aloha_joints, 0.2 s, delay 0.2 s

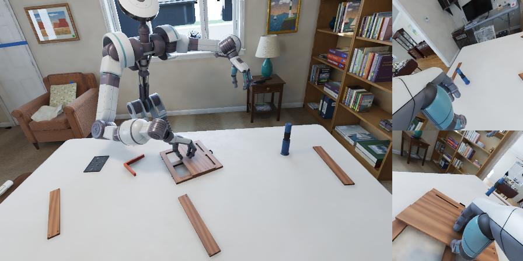R joints 31 31 -15 103 63 -79 -47, 607 -199 41, 0 3 -100, 38 93 3, 24, tips 21 38 152, 31 80 154, 6 86 154. L joints 84 62 -63 123 53 -80 57, 660 245 335, 0 0 -100, -100 1 0, 45, tips 21 -25 153, 30 -91 155, 6 -91 154. Torso joints 515. Base. Camera 1423 -792 760, -66 57 -49, 68 72 -9
[1.474, 1.076, -1.102, 2.145, 0.924, -1.402, 0.998, 0.38, 0.021, -0.025, 0.153, 0.030, -0.091, 0.155, 0.006, -0.091, 0.154, 0.533, 0.540, -0.256, 1.802, 1.091, -1.384, -0.812, 0.20, 0.021, 0.038, 0.152, 0.031, 0.080, 0.154, 0.006, 0.086, 0.154, 0.515, 0.000, 0.000, 0.000]

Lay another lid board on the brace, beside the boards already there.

[1.474, 1.077, -1.102, 2.145, 0.924, -1.402, 0.998, 0.38, 0.021, -0.025, 0.153, 0.030, -0.091, 0.155, 0.006, -0.091, 0.154, 0.532, 0.540, -0.257, 1.800, 1.090, -1.382, -0.815, 0.31, 0.021, 0.028, 0.153, 0.030, 0.088, 0.155, 0.006, 0.088, 0.154, 0.515, 0.000, 0.000, 0.000]
